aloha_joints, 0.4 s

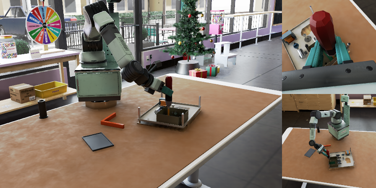R joints -10 58 21 88 48 56 48, 405 352 188, -41 72 -55, 87 49 0, 31. Camera 1654 178 572, -95 4 -30, 5 100 -2
[-0.172, 1.019, 0.375, 1.538, 0.844, 0.970, 0.836, 0.33]

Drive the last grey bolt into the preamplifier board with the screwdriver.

[-0.170, 1.029, 0.375, 1.536, 0.845, 0.968, 0.829, 0.00]
